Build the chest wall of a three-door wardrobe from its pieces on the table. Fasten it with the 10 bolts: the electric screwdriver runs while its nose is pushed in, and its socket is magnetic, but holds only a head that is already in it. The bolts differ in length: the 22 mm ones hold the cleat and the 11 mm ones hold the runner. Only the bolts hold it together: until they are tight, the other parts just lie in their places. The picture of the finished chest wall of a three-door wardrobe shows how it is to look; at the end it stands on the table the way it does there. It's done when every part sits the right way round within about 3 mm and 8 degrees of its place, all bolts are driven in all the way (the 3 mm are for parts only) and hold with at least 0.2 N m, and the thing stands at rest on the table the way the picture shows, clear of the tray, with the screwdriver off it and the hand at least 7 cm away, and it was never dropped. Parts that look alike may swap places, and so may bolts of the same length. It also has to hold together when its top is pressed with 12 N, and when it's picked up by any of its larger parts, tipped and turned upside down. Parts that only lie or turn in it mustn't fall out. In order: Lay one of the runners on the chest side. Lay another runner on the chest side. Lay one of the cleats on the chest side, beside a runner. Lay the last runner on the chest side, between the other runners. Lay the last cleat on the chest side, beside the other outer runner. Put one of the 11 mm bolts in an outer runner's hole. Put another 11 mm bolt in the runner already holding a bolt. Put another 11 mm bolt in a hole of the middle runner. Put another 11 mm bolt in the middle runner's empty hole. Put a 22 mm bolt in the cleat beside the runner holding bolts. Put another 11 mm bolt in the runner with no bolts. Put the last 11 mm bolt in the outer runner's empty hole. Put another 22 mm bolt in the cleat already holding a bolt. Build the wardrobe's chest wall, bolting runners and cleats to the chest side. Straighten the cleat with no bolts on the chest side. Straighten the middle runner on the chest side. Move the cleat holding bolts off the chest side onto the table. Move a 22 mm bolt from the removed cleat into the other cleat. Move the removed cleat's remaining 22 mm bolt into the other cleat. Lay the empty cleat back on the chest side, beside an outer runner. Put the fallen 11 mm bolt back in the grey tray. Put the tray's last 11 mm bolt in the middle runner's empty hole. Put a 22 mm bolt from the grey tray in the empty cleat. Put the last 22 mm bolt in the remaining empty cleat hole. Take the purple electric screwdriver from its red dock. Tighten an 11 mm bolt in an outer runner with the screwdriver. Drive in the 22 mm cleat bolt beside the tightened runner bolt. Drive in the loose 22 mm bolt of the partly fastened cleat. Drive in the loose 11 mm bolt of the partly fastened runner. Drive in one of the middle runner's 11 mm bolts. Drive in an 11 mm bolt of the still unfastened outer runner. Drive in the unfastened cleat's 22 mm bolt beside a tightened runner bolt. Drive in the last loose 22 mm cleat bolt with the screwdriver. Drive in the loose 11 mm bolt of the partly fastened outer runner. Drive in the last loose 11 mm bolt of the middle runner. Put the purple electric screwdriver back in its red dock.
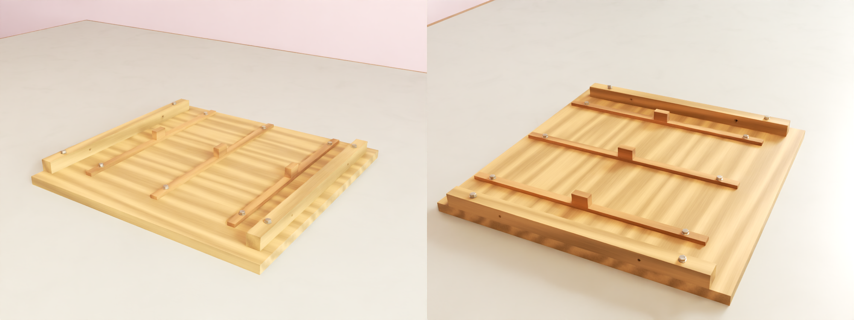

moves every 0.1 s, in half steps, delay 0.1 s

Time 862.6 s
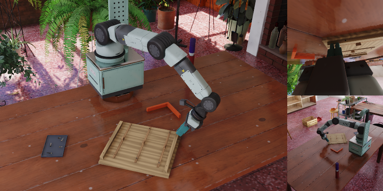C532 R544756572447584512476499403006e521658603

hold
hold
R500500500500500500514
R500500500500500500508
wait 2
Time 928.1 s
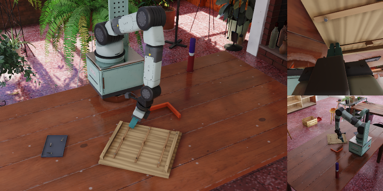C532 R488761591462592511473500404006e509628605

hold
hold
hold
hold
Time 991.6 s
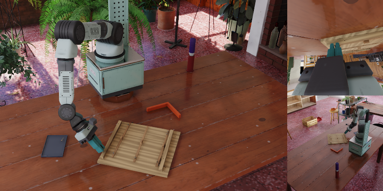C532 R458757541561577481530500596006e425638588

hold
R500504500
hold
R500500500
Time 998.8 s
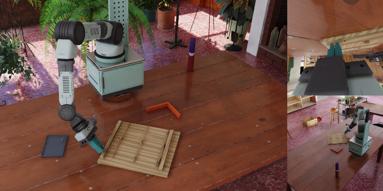C532 R458757541561577481530500596006e425639588

hold
hold
hold
hold
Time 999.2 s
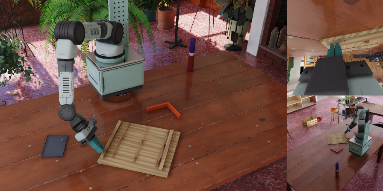C532 R458757541561577481530500596006e425639588

hold
hold
hold
hold
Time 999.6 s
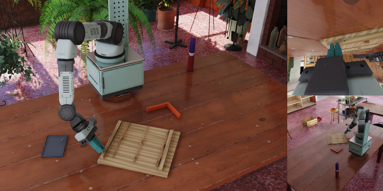C532 R458757541561577481530500596006e425639588

hold
hold
hold
hold
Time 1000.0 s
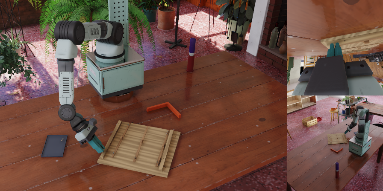C532 R458757541561577481530500596006e425639588

hold
hold
hold
hold
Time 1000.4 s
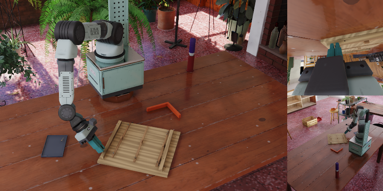C532 R458757541561577481530500596006e425639588

hold
hold
hold
hold
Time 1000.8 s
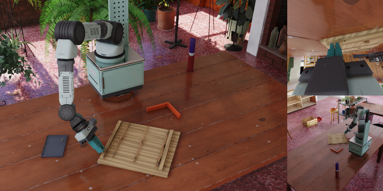C532 R458757541561577481530500596006e425639588

hold
hold
hold
hold
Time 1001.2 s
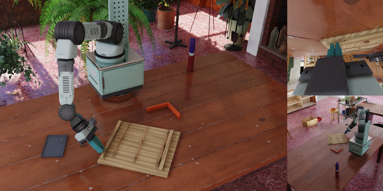C532 R458757541561577481530500596006e425639588

hold
hold
hold
hold
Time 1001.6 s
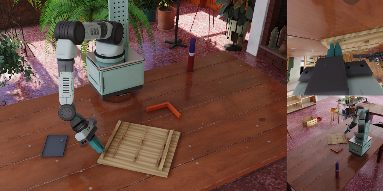C532 R458757541561577481530500596006e425639588

hold
hold
hold
hold
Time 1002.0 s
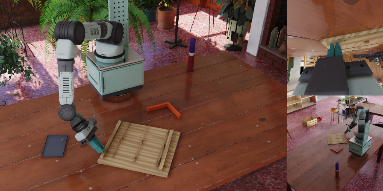C532 R458757541561577481530500596006e425639588

hold
hold
hold
hold
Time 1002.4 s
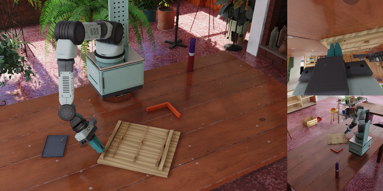C532 R458757541561577481530500596006e425639588

hold
hold
hold
hold
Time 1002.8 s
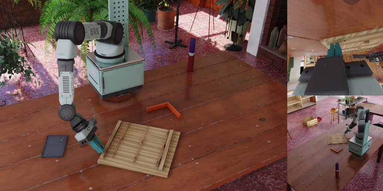C532 R458757541561577481530500596006e425639588

hold
hold
hold
hold
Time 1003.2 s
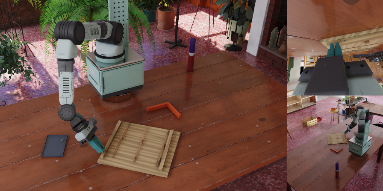C532 R458757541561577481530500596006e425639588

hold
hold
hold
hold
